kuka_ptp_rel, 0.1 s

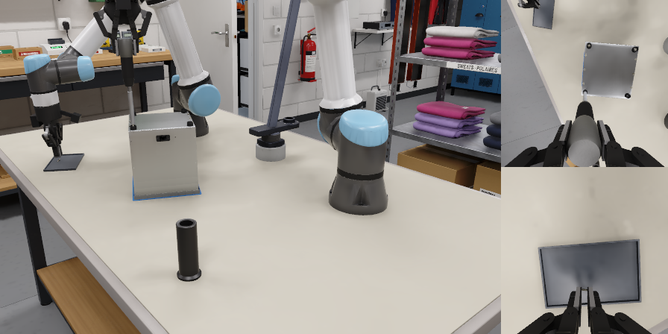R joints -12 18 117 131 90 23, 572 -391 805, -6 2 -100, 57 82 -2, 8. L joints 29 10 72 82 91 99, 490 33 1159, 1 1 -100, -94 34 -1, 34. Camera 964 1124 1275, -58 -74 -35, -79 62 0

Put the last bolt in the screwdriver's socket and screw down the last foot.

R: PTP_REL {A1 0.07, A2 -0.16, A3 0.41, A4 0.91, A5 -0.03, A6 -5.83}
R: GRIP(8.8)
L: GRIP(24.2)
